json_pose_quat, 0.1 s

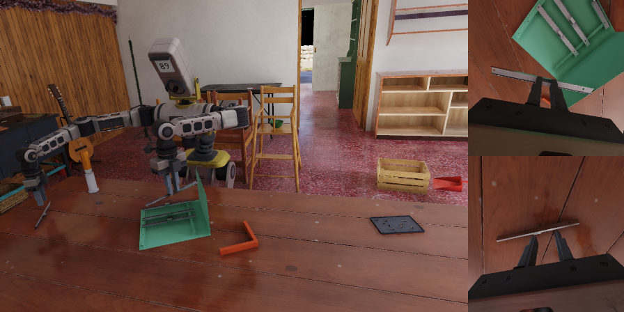R 524 -489 823, 0 0 -100, -84 -55 0, 34. L 547 176 957, 0 0 -100, -90 44 0, 17. Base. Camera 1329 667 1417, -88 -30 -37, -30 95 -6
{"right": {"position": [0.524, -0.489, 0.823], "rotation": [0.001, 0.880, -0.475, 0.002], "gripper": 0.034}, "left": {"position": [0.547, 0.176, 0.957], "rotation": [0.001, 0.529, -0.848, -0.001], "gripper": 0.017}, "base": [0.000, 0.000, 0.000]}

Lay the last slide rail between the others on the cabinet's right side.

{"right": {"position": [0.524, -0.489, 0.822], "rotation": [0.003, 0.880, -0.475, 0.003]}, "left": {"position": [0.557, 0.160, 0.910], "rotation": [0.002, 0.438, -0.899, 0.000], "gripper": 0.000}}
